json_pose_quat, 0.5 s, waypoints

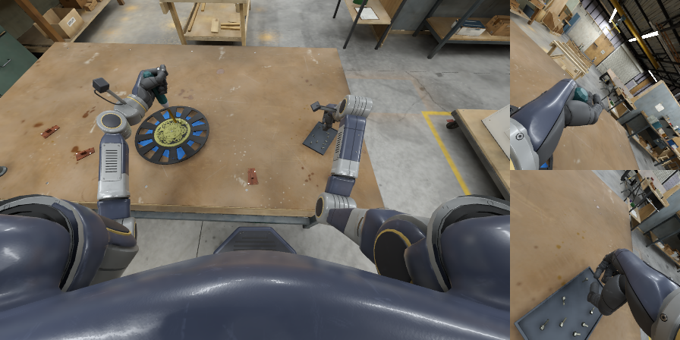R 587 -293 781, 0 0 -100, 98 -19 0, 1, tips 17 35 106, 18 59 108, 7 43 74, -10 40 66, -21 39 59. L 616 268 992, 49 -87 -3, -87 -49 -6, 0, tips 34 -66 101, 21 -41 66, 5 -39 66, -9 -33 62, -22 -32 59. Base. Head 0 64. Camera 96 1 1351, 44 0 -90, 0 -100 0
{"right": {"position": [0.587, -0.293, 0.781], "rotation": [0.002, -0.771, -0.637, 0.000], "gripper": 0.001, "thumb": [0.017, 0.035, 0.106], "index": [0.018, 0.059, 0.108], "middle": [0.007, 0.043, 0.074], "ring": [-0.010, 0.040, 0.066], "little": [-0.021, 0.039, 0.059]}, "left": {"position": [0.616, 0.268, 0.992], "rotation": [0.332, 0.608, -0.381, 0.613], "gripper": 0.000, "thumb": [0.034, -0.066, 0.101], "index": [0.021, -0.041, 0.066], "middle": [0.005, -0.039, 0.066], "ring": [-0.009, -0.033, 0.062], "little": [-0.022, -0.032, 0.059]}, "base": [0.000, 0.000, 0.000], "head": [0.001, 1.111]}

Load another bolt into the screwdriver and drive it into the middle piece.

{"right": {"position": [0.588, -0.293, 0.781], "rotation": [0.000, -0.772, -0.635, 0.001], "index": [0.018, 0.058, 0.108]}, "left": {"position": [0.620, 0.278, 0.977], "rotation": [0.330, 0.610, -0.378, 0.613], "thumb": [0.034, -0.067, 0.101], "index": [0.021, -0.047, 0.056], "middle": [0.005, -0.044, 0.055], "ring": [-0.010, -0.042, 0.056], "little": [-0.022, -0.041, 0.051]}, "head": [-0.001, 1.110]}
